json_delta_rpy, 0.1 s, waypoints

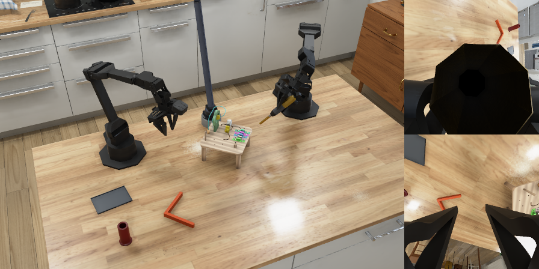R 301 -308 263, 17 11 -98, -55 84 0, 42. L 319 188 245, 16 -65 -74, -22 -76 61, 28. Camera 1589 -671 1310, -73 28 -63, 37 93 -1

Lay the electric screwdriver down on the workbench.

{"right": {"position": {"x": 0.7, "y": 19.8, "z": -0.9}, "rotation": {"roll": 0.2, "pitch": 0.2, "yaw": -0.2}}, "left": {"position": {"x": -0.1, "y": -0.6, "z": 0.3}, "rotation": {"roll": 0.4, "pitch": -0.3, "yaw": -0.5}, "grip": 0.34}}
